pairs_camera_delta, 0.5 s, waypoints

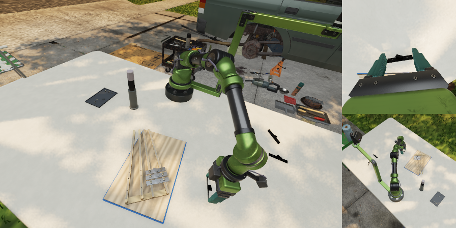R 139 246 515, -22 69 69, -9 68 -72, 70. Camera 562, 8 -72 -69

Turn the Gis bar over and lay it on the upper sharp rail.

position x=+1 y=-24 z=+3 rotation rx=-2.8 ry=+23.9 rz=-25.0 grip=-2
